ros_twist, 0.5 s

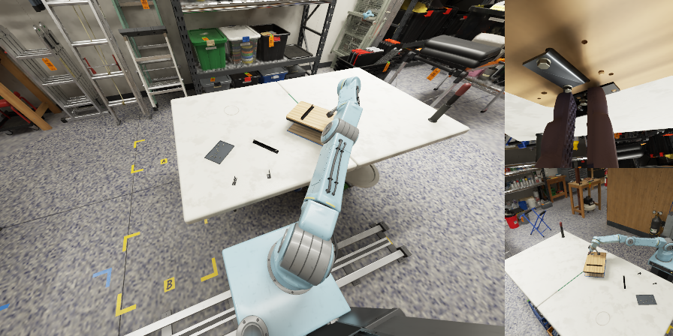R 605 -589 112, 14 -41 -90, 95 31 1, 11. Base. Camera 11 159 657, 59 -21 -78, -34 -94 0

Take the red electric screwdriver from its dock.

twist: {linear: {x: 0.000, y: 0.000, z: 0.027}, angular: {x: 0.00, y: 0.00, z: 0.00}}
gripper: {position: 0.011}
cmd_vel: {linear: {x: 0.000, y: 0.000}, angular: {z: 0.000}}
